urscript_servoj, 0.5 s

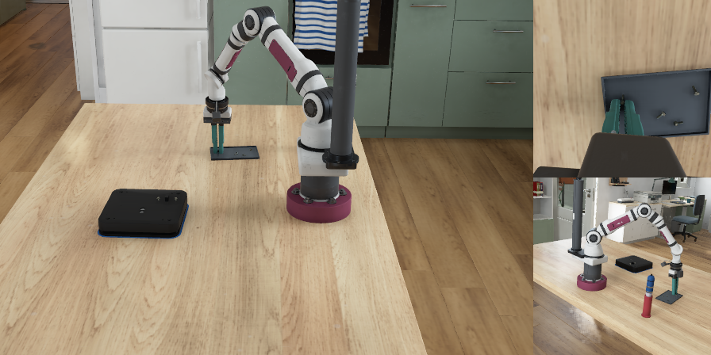R joints 50 51 90 -19 39 39, 288 -377 16, 0 -12 -99, -100 6 -1, 6. Camera 144 1802 893, 0 -91 -41, -100 0 1
servoj([0.8770, 0.8866, 1.5768, -0.3254, 0.6859, 0.6877])
rq_move(235)

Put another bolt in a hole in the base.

servoj([0.8671, 0.8148, 1.5885, -0.3031, 0.7742, 0.6321])
rq_move(254)
